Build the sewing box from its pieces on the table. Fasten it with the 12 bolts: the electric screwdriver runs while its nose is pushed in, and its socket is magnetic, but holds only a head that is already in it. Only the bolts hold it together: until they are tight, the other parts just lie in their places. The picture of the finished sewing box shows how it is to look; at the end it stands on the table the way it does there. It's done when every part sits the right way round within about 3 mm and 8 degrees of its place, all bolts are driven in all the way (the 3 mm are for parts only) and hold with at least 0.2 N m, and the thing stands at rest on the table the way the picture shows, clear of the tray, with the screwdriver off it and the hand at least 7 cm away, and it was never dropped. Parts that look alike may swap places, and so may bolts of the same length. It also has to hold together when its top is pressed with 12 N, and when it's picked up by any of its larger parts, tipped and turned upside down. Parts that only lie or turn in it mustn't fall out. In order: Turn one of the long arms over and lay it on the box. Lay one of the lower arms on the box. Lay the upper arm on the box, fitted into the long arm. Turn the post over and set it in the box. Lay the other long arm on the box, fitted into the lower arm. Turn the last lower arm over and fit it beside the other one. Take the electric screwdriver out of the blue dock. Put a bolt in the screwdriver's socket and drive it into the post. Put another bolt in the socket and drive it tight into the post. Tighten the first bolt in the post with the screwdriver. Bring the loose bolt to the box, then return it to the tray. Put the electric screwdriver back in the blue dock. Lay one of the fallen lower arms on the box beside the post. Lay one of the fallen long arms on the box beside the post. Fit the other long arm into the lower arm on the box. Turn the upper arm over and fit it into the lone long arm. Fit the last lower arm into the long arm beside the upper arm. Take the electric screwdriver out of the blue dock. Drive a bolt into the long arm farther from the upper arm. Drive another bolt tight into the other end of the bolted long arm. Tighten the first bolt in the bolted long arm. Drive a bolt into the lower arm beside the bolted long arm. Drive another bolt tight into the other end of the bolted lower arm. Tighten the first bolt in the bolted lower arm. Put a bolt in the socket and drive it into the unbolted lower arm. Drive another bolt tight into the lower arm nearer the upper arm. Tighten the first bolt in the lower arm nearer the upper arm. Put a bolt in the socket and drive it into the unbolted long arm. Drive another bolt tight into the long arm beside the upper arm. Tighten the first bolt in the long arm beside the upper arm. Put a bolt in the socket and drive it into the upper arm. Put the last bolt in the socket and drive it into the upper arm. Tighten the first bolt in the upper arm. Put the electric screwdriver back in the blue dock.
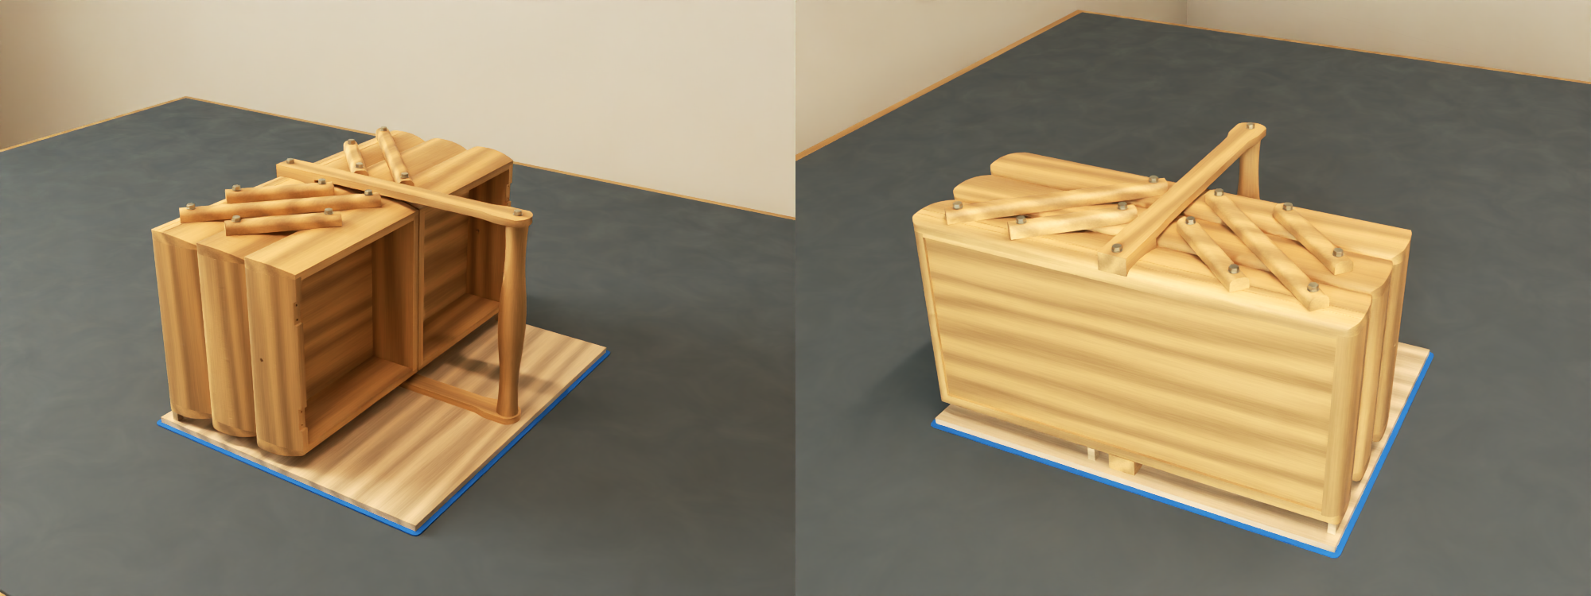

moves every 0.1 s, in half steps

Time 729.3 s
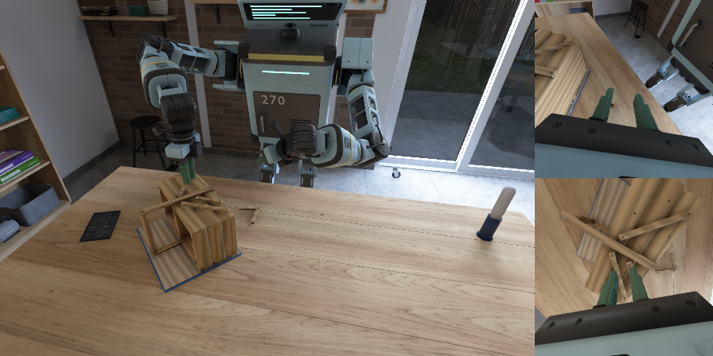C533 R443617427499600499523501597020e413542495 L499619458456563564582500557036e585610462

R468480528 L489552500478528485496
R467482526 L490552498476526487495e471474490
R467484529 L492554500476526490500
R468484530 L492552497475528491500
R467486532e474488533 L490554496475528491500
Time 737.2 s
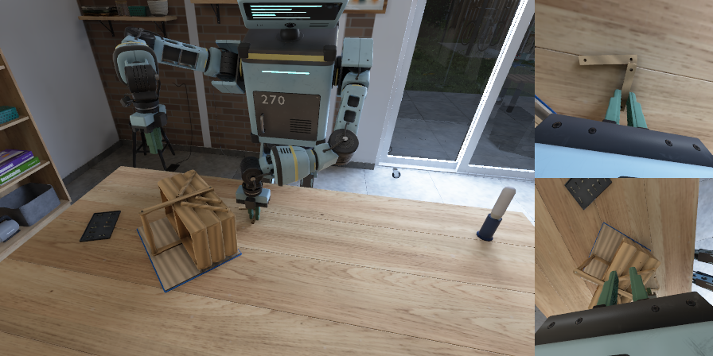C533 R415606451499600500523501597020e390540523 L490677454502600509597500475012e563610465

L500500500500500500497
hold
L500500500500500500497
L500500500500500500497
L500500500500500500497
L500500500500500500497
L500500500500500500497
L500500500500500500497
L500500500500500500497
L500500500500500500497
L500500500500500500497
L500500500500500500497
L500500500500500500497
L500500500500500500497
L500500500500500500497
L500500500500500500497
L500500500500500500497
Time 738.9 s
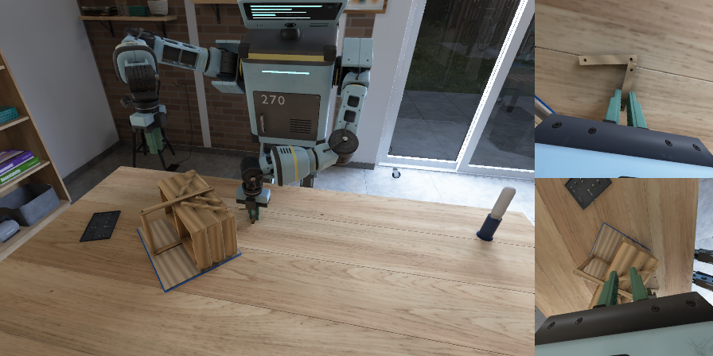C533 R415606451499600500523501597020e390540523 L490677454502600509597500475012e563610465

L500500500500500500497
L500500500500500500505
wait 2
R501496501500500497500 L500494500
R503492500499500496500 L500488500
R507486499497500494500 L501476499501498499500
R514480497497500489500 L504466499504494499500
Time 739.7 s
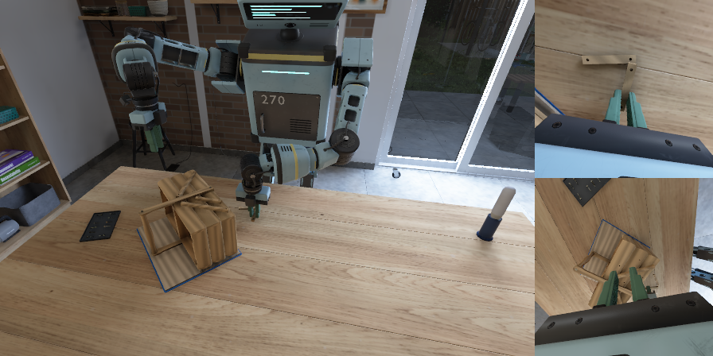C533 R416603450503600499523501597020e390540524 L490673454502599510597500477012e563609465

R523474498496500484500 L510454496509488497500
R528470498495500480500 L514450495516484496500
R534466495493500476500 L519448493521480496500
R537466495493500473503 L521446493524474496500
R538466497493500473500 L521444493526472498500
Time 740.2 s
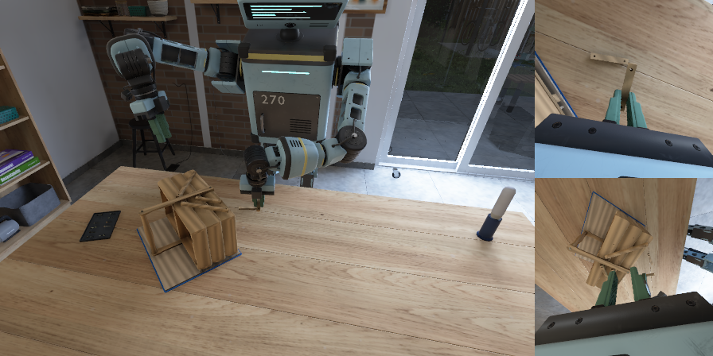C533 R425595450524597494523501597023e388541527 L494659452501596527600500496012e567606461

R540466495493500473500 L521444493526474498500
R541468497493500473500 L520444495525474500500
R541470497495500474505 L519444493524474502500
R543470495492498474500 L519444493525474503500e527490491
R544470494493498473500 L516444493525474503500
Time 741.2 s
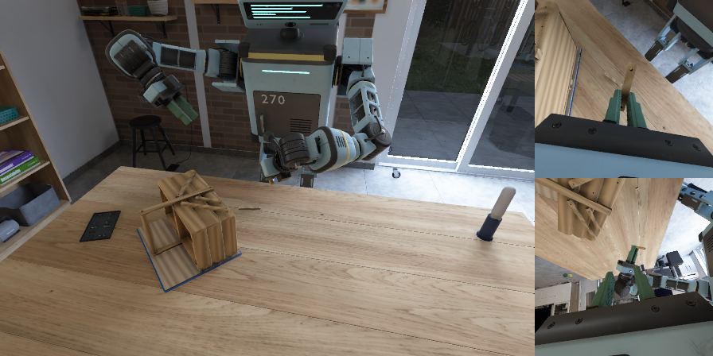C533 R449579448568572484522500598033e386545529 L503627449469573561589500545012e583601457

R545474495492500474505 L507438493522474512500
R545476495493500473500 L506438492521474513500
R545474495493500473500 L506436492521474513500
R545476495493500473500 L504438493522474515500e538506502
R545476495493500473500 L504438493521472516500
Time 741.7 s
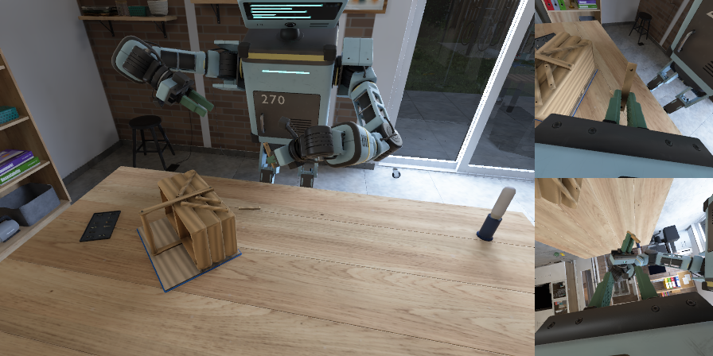C533 R461572447583552481522500597038e385549528 L505610447445555563575500566012e592602458

R545478495493500473500e500512494 L503436492519472517500
R545476495492500474504 L502434490518474519500
R545478495492500474500 L500436492517474520500
R544482494493500473500 L500442492515474519500
R544478494493500473497 L497436491514474520500
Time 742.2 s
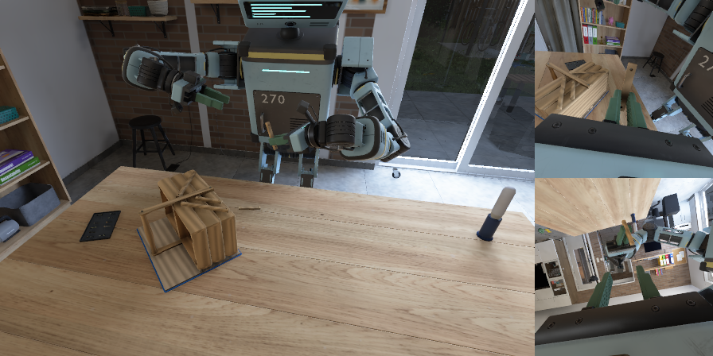C533 R474566446593529478522501597042e386554526 L505592445422535552556500583012e600605461

R544478494493500473500 L496434493515472522500
R545480495493500473500 L495434491514472523500
R544480494495500474500 L495434491511474523500
R541482494495498477500 L492436491511474523500
R538486494495500483500 L489440494508474523500e513514507
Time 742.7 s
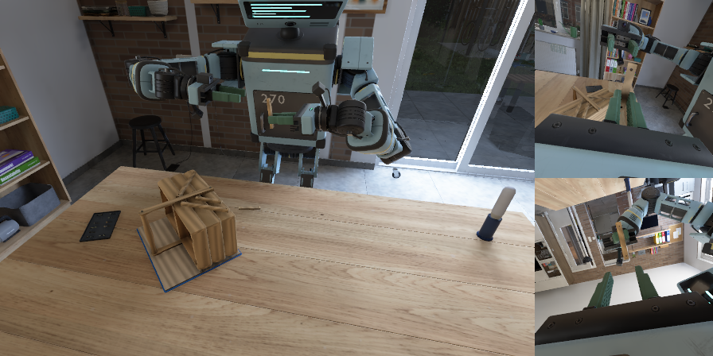C533 R486560444598506479521500598039e388562520 L503574442406511533533500594012e605609465

R533490494496500487500e509512480 L487448496507478519500
R526494495497500491500 L484458498504482516500
R516494496499500496500 L484470501503490511500
R509502497 L487492501503496506500
R504498499 L492496500
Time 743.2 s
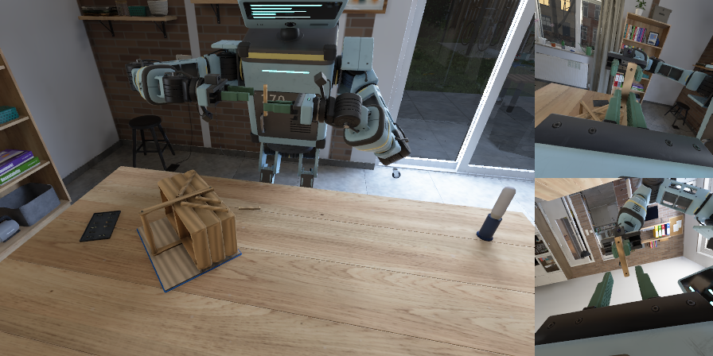C533 R491559443598500478522500598039e390564516 L499566442402500522522500598012e605611466

hold
hold
hold
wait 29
R506500497500500500495
R516502496
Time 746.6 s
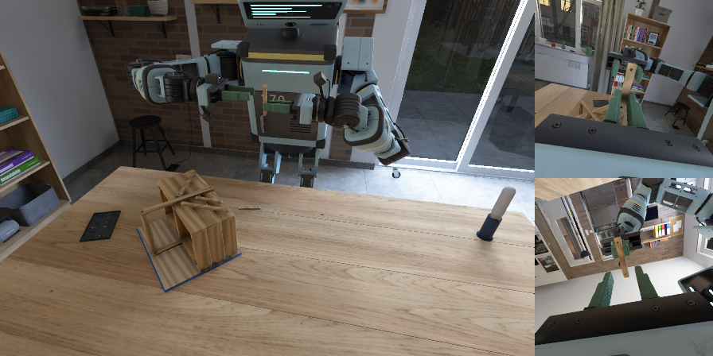C533 R492559443598500478522500598034e390564516 L499566442402500522522500598012e604611465

R524502493501500499495
R530502491
R530502491500500500495
R524500493500500500500
R517500495
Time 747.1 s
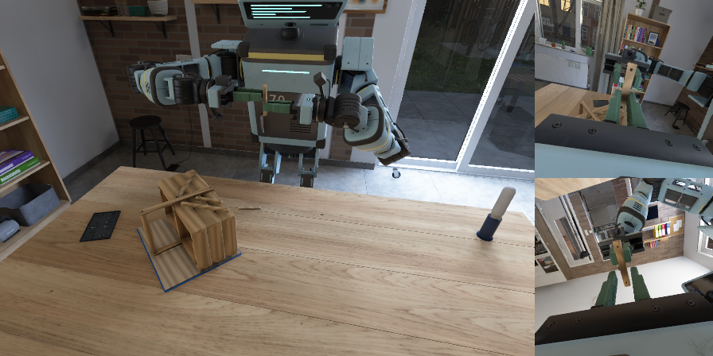C533 R499559441598500479521500598024e393565511 L499566442402500522522500598012e604611465

R510500499
R506500500
hold
R501500499500500500503
R500500500500500500495
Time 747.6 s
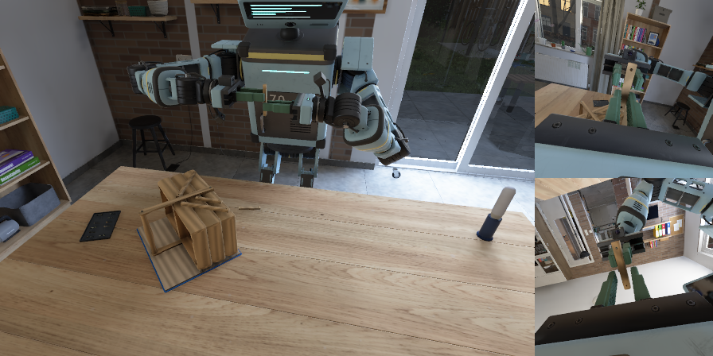C533 R500559441598500478522500598027e394565509 L499566442402500522522500598012e604611465

R500500500500500500495
hold
R500500500500500500495
hold
hold
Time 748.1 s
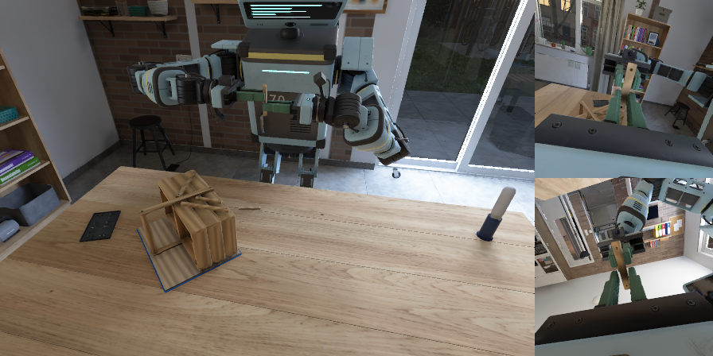C533 R500559441598500478522500598017e394565510 L499566442402500522522500598012e604611465

R500500500500500500495
hold
R500500500500500500496
hold
hold
R499500499500500500505
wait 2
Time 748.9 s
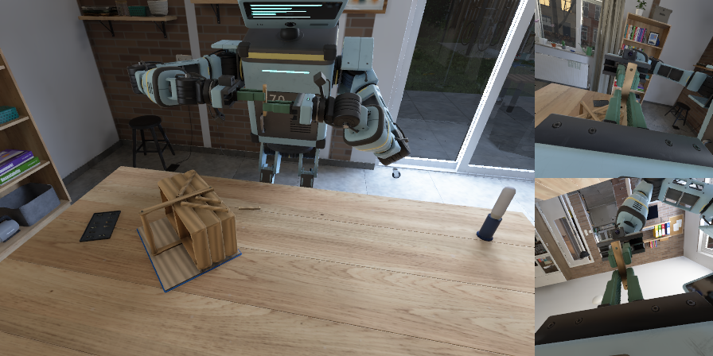C533 R500559441598500479521500598011e394565509 L499566442402500522522500598012e604611465

hold
hold
hold
hold
L501500501500500500515
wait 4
L504500499
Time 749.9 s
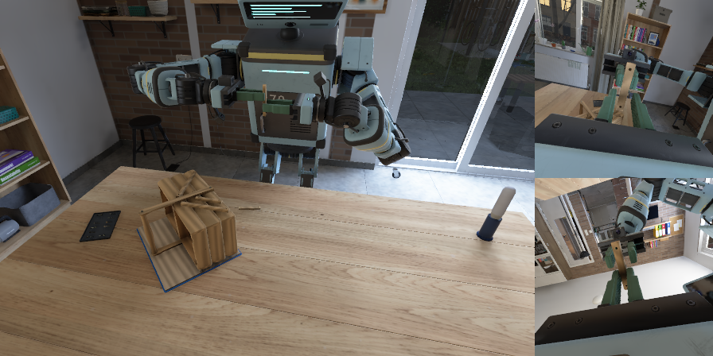C533 R500559441598500478522500598011e394565510 L499566442402500522522500598027e605611466

L511500497500500500505
L523500495
L531500492500500500507
L533500491
L527500493
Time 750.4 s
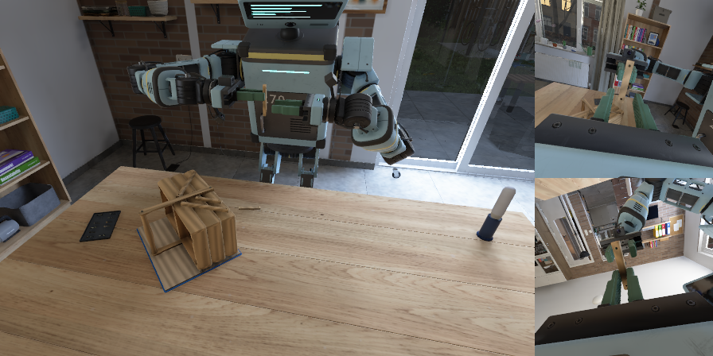C533 R500559441598500479521500598011e394565510 L506566440402500521521500598034e609611467

L516500496
L506500500
hold
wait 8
R499500501
R493502501500504503500
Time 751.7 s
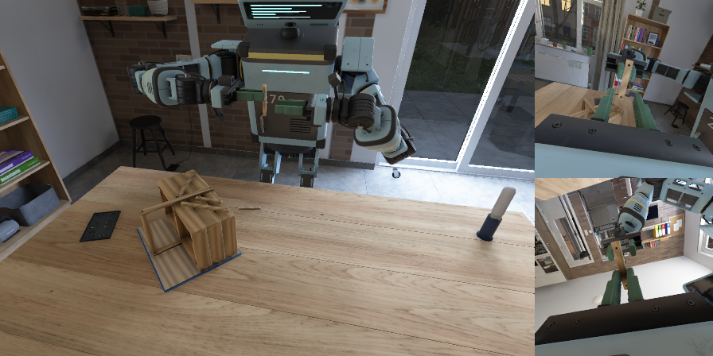C533 R500560441598500478522500598011e394565510 L508566440402500522522500598034e610611468

R484508501503506506500
R472514502504512513500
R463524502505516517500
R458528502508522523500 L500500500
R455534502511524526500
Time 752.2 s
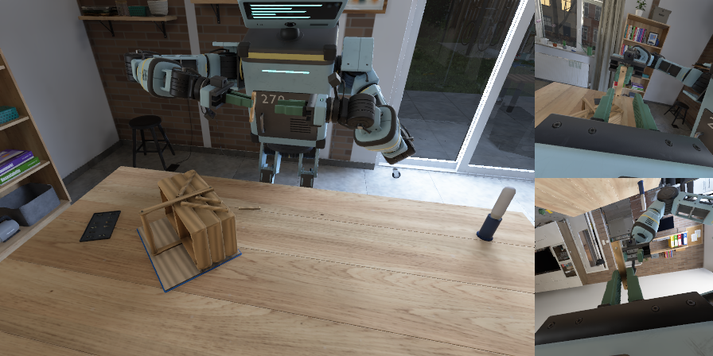C533 R491565441592516464536499593011e389557517 L508566440402500522522500598034e610611468

R452534502511524526500
R450536500512524524500
R450536500512526524500
R452536499515526524500
R453536500517524523500
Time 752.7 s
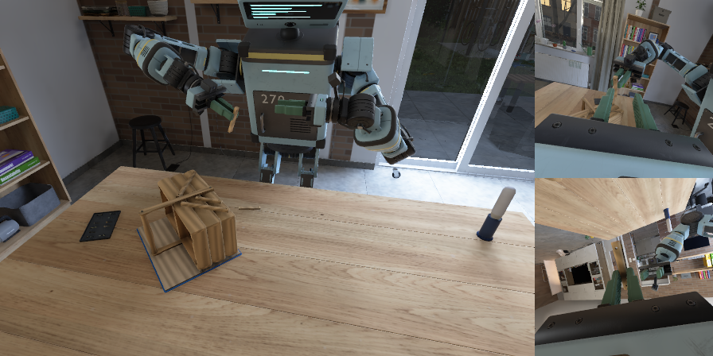C533 R478575441575540448557500582011e389538528 L508566440402500522522500598034e610611468

R453538500517524523500
R450540500518526522500
R452538502518524519500e531440512
R460532502515520516500e514474506
R469528502514516514500e504494501
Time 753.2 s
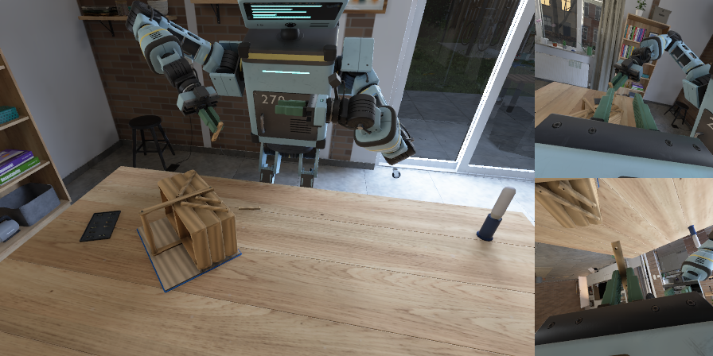C533 R466584442555559441573500569011e395522532 L508566440402500522522500598034e610612467

R470524501512516513500e503496500
R465536501518520513500e501498496
R458536502520524515500e506494494
R453542503522526515500e507496490
R455542505522526515500e506500486
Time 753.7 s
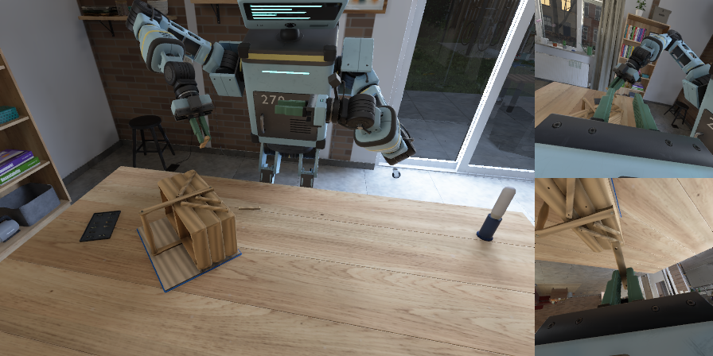C533 R454595442534576444585500552011e396521531 L508566440402500522522500598034e610612467

R455540505524526513500e505502485
R456542506522526512500e503506480
R459544506524526510500e500514477
R462540506525526509500e502516476
R462548509527526508500e501522472
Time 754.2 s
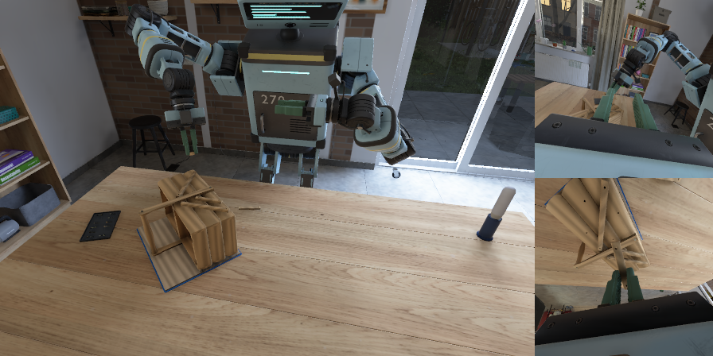C533 R443606444513589457595500530011e397524526 L508567440402500522522499598034e610611467

R463544508524524508500e499524473
R466542508525524506500e499526473
R466548511527526505500e498534469
R466542508525526503500e498534472
R469542505524524502500e501534472
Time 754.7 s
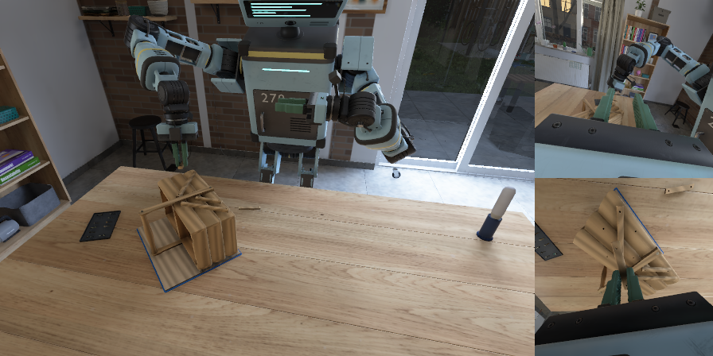C533 R433618446501598478600501506011e396532519 L508566440402500522522500598034e610610468

R471556511528524501500e499546467
R472544508525524500500e498544474 Le503498497
R477536505521520499500e498540480
R483538505516516499500e496540484
R490536507510510499500
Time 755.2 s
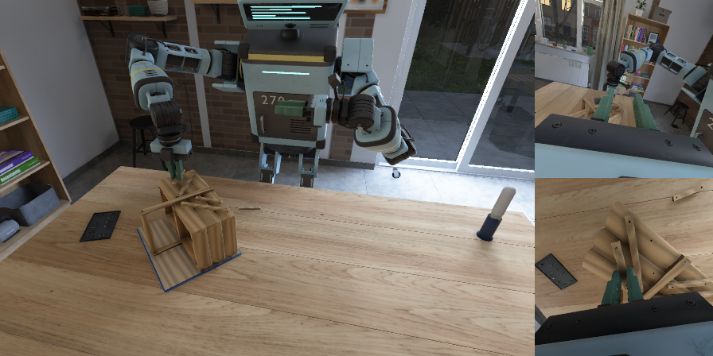C533 R427630448499600499599501488011e396544512 L508567440402501522522499598034e610612467

R494516500504506499500e496522499
R497506500
hold
R501506501
hold
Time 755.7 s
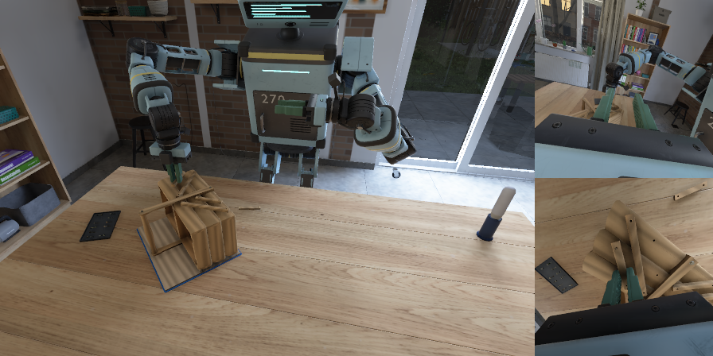C533 R427632448499600500599501486011e395547511 L508566440402500522522500598034e610611468

hold
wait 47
R499502501
R497506500e494514503
R496508501
R494508500e493518504
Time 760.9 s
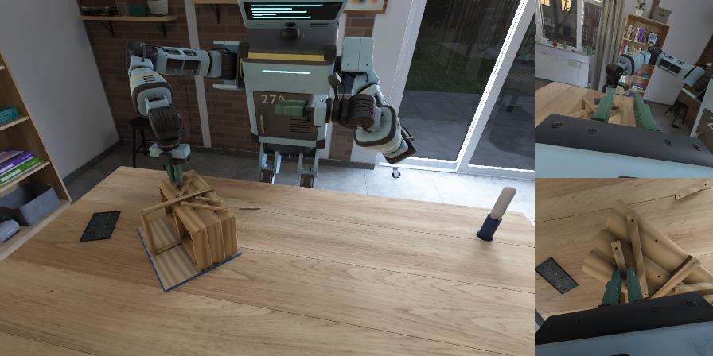C533 R426633448499600500599501486011e394549512 L508566440402500522522500598034e610611467

R494506500
R496510501
R497508500
R497508500501498499500
R499508501
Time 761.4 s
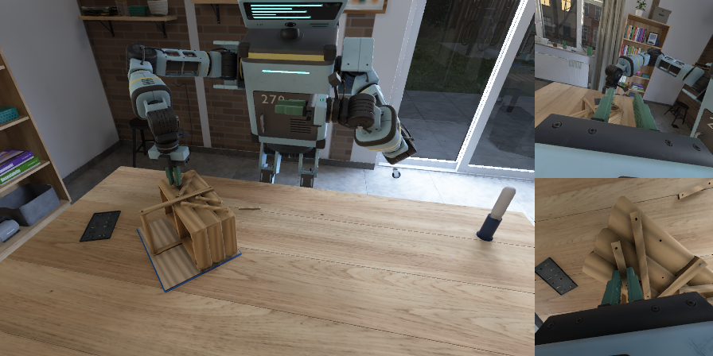C533 R425635448500600500599500487011e394551512 L508566440402500522522500598034e610611467

R500506500500500500500
R500504500
R500504500
R500504500
R500504500
R500506500
R500500500
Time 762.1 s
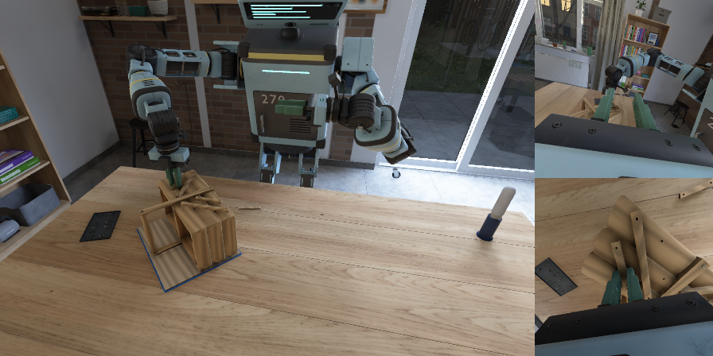C533 R425636448500600500599500486011e394552512 L508566440402500522522500598034e610611467

hold
hold
hold
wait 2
R501500499500500500514
R501500499500500500509
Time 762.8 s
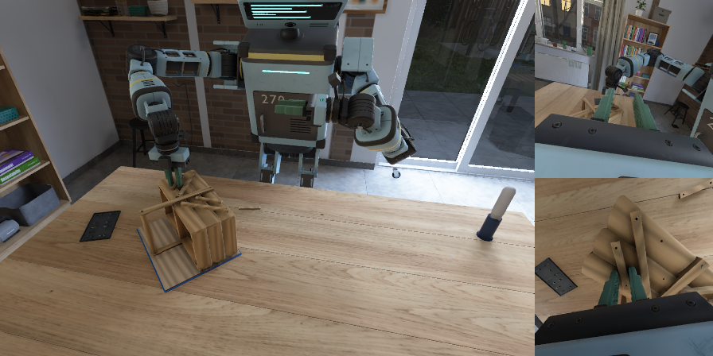C533 R425636448500600500599500486025e394552512 L508566440402500522522500598034e610611467

R500500500
hold
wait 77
L500498500
R500498500 L499496501499500499500
R500496500 L494504508499498493500
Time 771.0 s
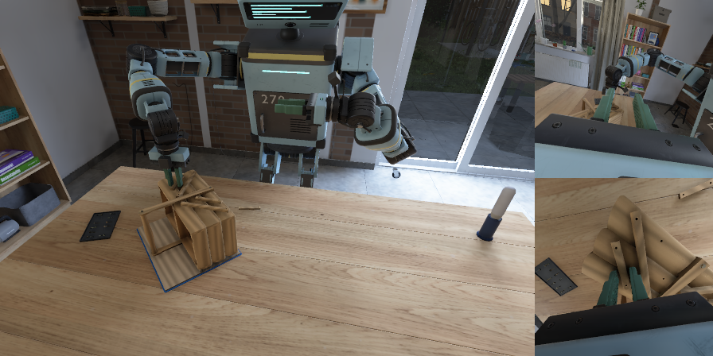C533 R425636448500600500599500486020e394552512 L507566441402502521521500598034e610611467

R500494500 L487516515497498486500
R500494500 L481536521495498477500
R500492500 L477560525494496470500
R499488499 L477576528494494467500
R499486499 L477582528492494466503
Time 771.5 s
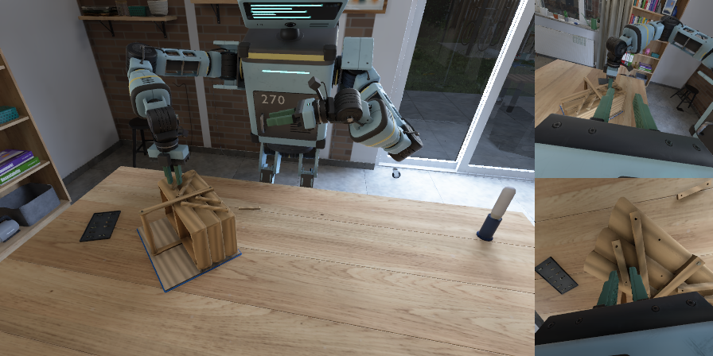C533 R425633448500600500599500486020e394551512 L502580447405527517517499598034e613607466

R499484501 L478584526492496463500
R499480501 L478584526492496463495
R496478501 L480584525492496463500
R494476503 L481584524495494463500
R494474503 L484584524495494463500
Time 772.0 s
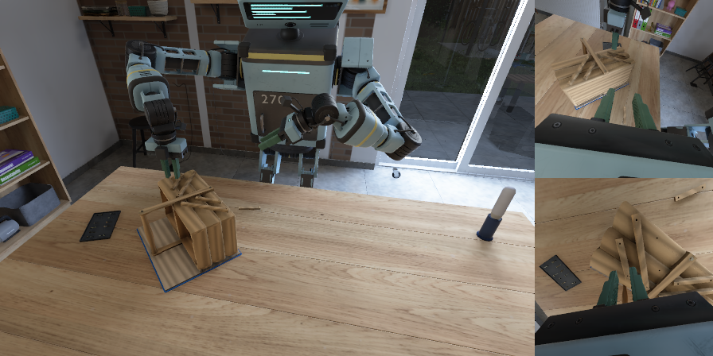C533 R424627448500600500599500486020e393549514 L496604454419558511513499599032e609604463

R494470503 L485584522494496462500
R493468504 L485586522495496463500
R490468504 L488584522495494463503
R487468504 L488584522495494463500
R484466504 L488582520495496463496
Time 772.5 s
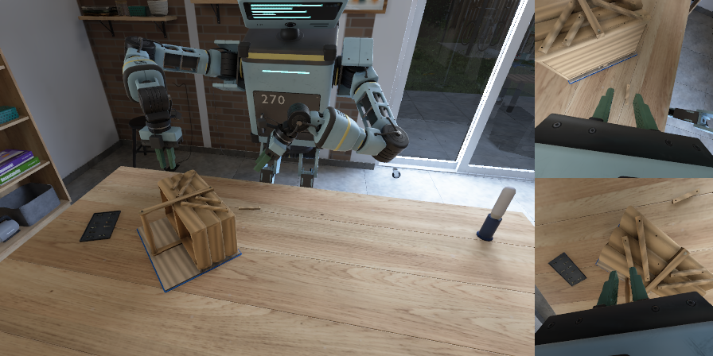C533 R421618449500600500599500486020e392546517 L492627460444583505508500600035e598604460

R484468504 L490584521497496462500e444498493
R484468504 L490586521497494462500
R486470505 L490584521496494465500
R486474505 L490582521498494463500
R487474504 L491582520498496463500
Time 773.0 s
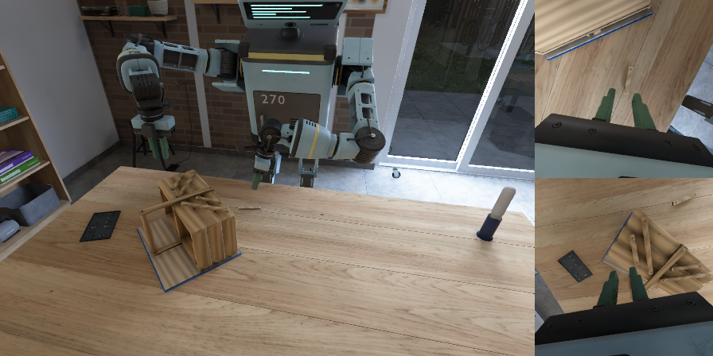C533 R417610450500600500599500486020e390544521 L489650465476597501503500600030e581606460

R489478503 L493580518496496465500
R490484504e501488507 L495572515498496469500
R491486503 L497562511499496476500e449508516
R496488501e500494503 L498546507500498483500
R496504504 L503538509500498489500
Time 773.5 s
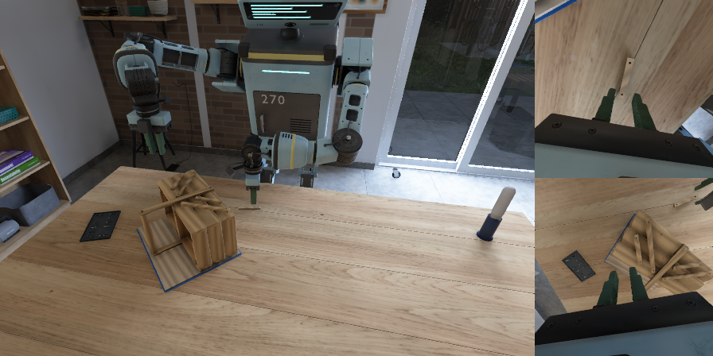C533 R415607451500600500599500486020e390543522 L488668469500600500500500600030e566609464

L496504499
R500502503
L500502500
hold
hold
hold
